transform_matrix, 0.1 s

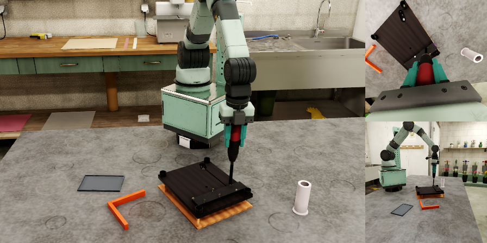R 299 358 222, -1 -2 -100, -69 72 -1, 34. Camera 1141 840 712, -71 -58 -40, -63 78 0
matrix: -0.722 -0.691 -0.013 0.299 -0.691 0.722 -0.024 0.358 0.026 -0.008 -1.000 0.222; gripper: 0.034

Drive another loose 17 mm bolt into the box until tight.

matrix: -0.723 -0.691 -0.012 0.299 -0.691 0.723 -0.022 0.358 0.024 -0.008 -1.000 0.230; gripper: 0.001
